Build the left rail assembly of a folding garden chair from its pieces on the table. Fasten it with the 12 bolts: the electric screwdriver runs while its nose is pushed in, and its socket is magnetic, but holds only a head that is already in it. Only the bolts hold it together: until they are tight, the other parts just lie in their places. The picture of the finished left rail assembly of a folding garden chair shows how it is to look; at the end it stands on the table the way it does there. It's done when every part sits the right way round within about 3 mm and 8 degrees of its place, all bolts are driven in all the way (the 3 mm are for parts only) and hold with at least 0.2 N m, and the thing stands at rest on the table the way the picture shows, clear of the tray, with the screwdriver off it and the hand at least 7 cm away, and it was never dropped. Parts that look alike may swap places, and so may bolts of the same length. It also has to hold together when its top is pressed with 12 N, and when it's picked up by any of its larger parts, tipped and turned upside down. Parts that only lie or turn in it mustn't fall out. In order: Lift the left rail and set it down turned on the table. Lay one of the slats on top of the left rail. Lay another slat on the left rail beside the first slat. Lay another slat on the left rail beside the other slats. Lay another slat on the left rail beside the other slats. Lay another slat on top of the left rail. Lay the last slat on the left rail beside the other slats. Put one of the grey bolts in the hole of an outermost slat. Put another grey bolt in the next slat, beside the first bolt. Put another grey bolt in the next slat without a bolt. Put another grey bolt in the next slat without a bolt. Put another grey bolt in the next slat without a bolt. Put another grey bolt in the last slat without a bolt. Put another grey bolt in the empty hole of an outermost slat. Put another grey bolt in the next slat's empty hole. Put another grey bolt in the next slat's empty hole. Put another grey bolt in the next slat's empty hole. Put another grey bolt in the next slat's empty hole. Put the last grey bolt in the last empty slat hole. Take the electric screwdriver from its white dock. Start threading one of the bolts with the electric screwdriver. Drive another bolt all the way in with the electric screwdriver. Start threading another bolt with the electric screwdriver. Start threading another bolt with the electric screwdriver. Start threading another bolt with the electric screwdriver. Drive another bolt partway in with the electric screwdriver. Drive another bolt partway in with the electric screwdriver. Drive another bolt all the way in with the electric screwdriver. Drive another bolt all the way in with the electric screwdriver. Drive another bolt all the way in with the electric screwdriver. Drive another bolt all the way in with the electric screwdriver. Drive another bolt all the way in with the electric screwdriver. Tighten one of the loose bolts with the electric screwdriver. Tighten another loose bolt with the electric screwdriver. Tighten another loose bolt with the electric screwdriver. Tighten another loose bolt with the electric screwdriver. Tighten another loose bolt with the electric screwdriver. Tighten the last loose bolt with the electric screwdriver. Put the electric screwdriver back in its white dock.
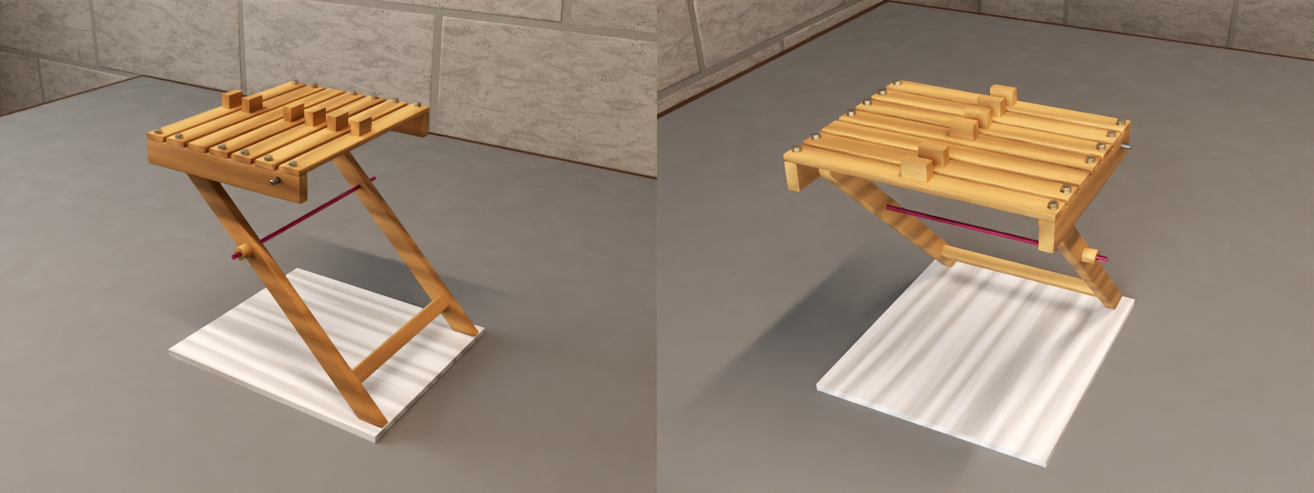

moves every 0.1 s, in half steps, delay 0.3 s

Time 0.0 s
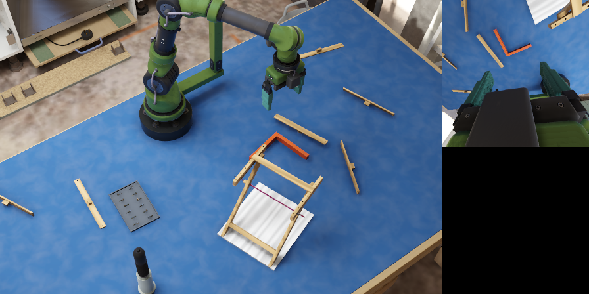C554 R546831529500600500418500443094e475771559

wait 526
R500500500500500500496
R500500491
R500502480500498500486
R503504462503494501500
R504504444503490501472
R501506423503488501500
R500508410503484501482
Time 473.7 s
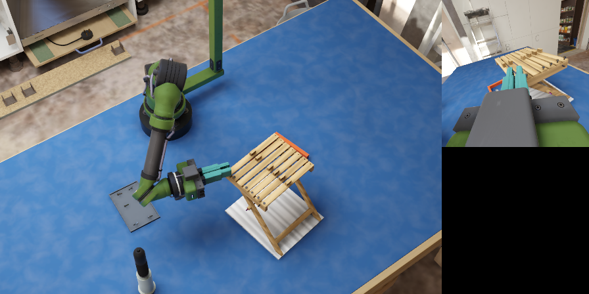C554 R510845480595498531532502405006e473790514

hold
hold
R500502500
hold
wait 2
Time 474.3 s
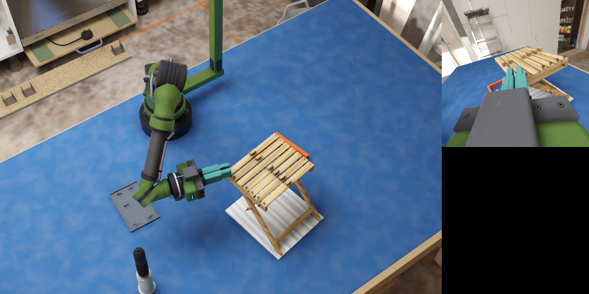C554 R510845480595498531532502405006e473791513

hold
R500502500
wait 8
R500502500501500502514
R500502500501500502506
hold
hold
hold
hold
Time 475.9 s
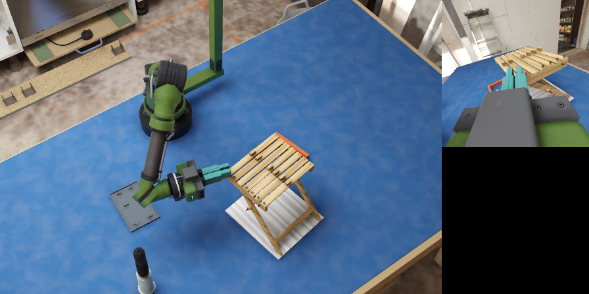C554 R510845480595498531531503405006e473791513

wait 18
R498498501
R490490498
R479484496494500501500
R461484495479500502500
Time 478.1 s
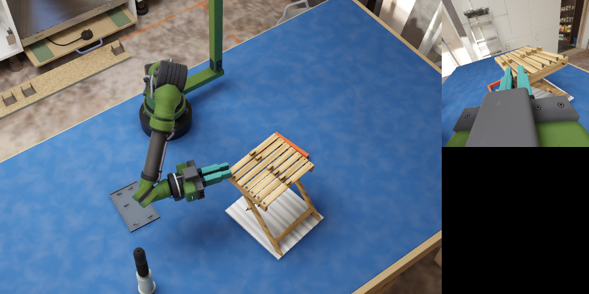C554 R510846480595498531531503405012e473791513

R449492498464498507500
R446512502448496510500
R449530507438492512500
R450538511434488514500
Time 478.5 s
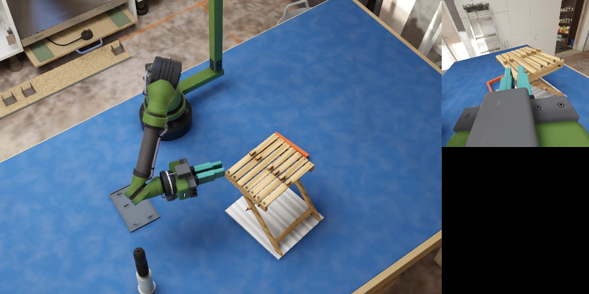C554 R504843479595503531531493405012e470789514

R450540511434484514500
R450542511437480515500
R453542512439476516500
R455542513440472517500
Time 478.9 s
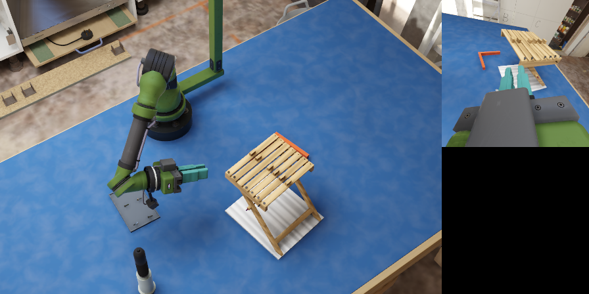C554 R493849481592526531540455420012e466786518

R456544515442468517500
R458542514445462515500
R459542511448458516500
R458540509451456517500
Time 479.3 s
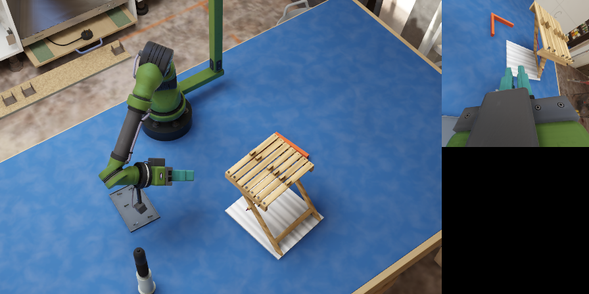C554 R483858483581550530558432456012e464783521

R458540508453454516500
R459540507454452516500
R459538505456450515500
R456534504459448516500
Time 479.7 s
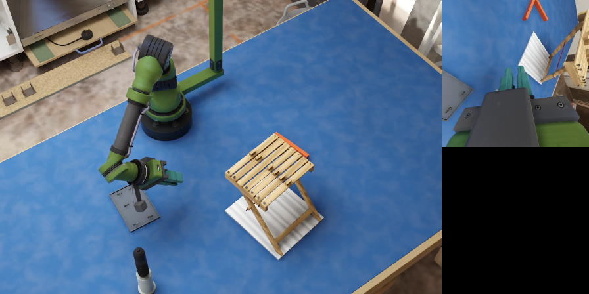C554 R474867486565570530573431504012e464781524

R455532502461446517500
R454530500463444516500
R454528498465444515500
R451526497468442516500
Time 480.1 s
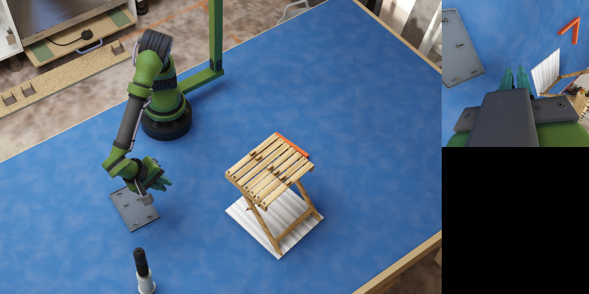C554 R464875487545585526569448551012e464779528

R450524496470440517500
R450520496473440518500
R449520494475440517500
R449518494478440519500
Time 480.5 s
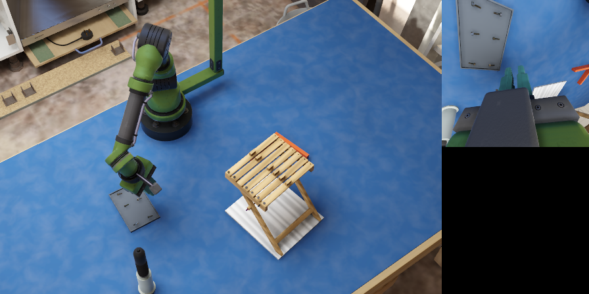C554 R454881486525595518543473586012e463777531

R452516495478438520500
R456514493481438521500
R457512492485438522500
R462508493487436521500
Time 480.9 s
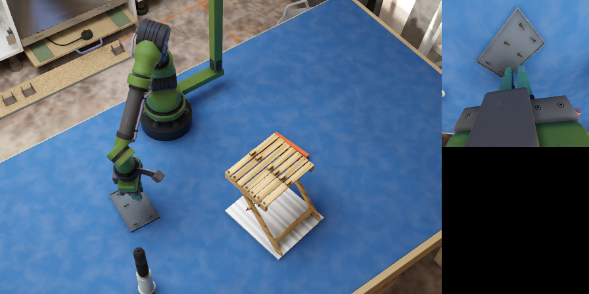C554 R443885485506600507502493600012e462776534

R467512490487440521500
R476526491490452517500
R484538494494466511500
R492536497498482505500
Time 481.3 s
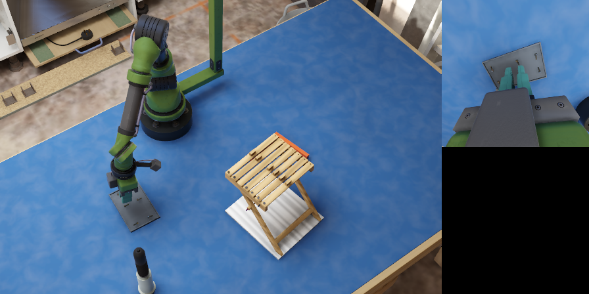C554 R435888483490599494456501590012e461775536

R496526500
R498514501
hold
hold
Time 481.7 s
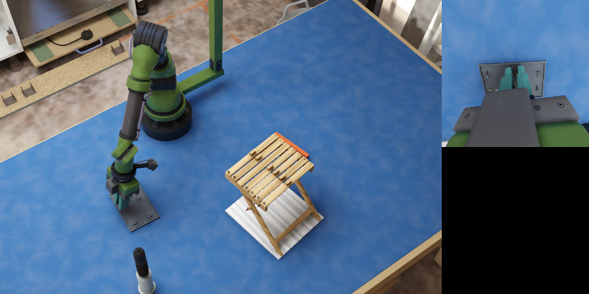C554 R432895482485598488438500578012e461776533

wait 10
R502504499
R502510499500502500500
R500514500
R500514500500502500500
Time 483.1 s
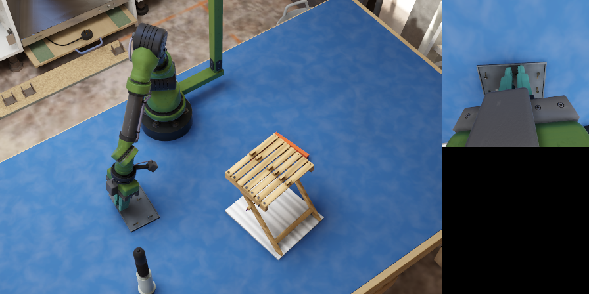C554 R431896482485598488438500579012e460777531

R500512500
R500508500
R500504500
R500502500
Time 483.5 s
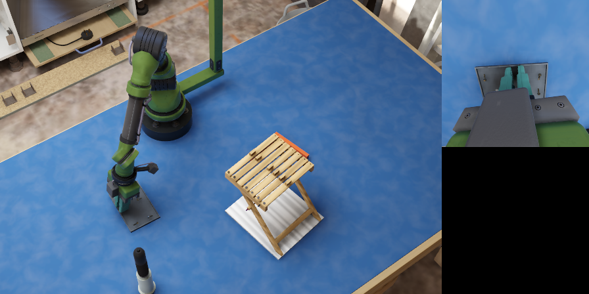C554 R432898482485598488439500579012e460778529

hold
R500500500500500500488
hold
hold
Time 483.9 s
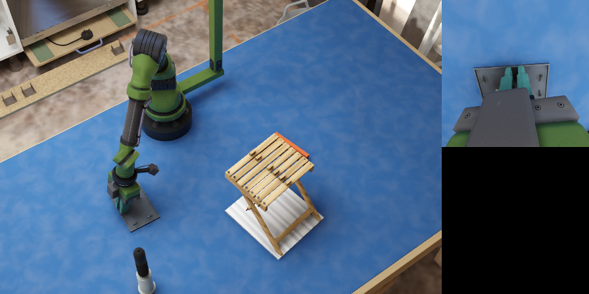C554 R432899482485598488439500579012e460779528

hold
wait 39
R500496500
R498486501
R502468499
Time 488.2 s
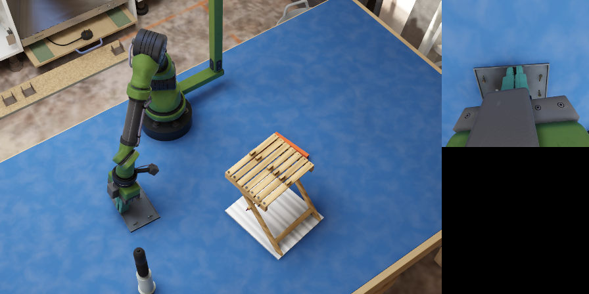C554 R432899482485598488439500579006e460779528

R512448497501498502500e506480543
R531442486505490507500
R558448473509480511500
R578454464512472519500
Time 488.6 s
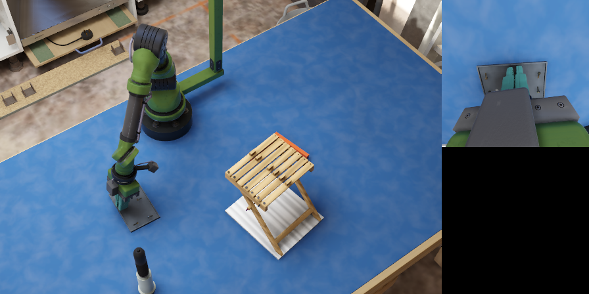C554 R432895482485598488439500579006e461777531

R583450466513466525500
R579440470514462531500
R569430472510460537500
R565422474503464538500
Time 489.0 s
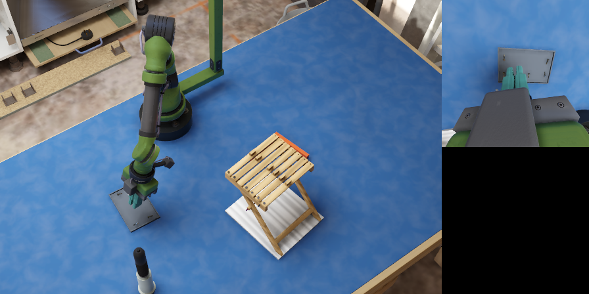C554 R445883476476597491428488568006e466775537

R563418475498470536500
R565418478494476531500
R571422482488482527500
R577426486484486522500
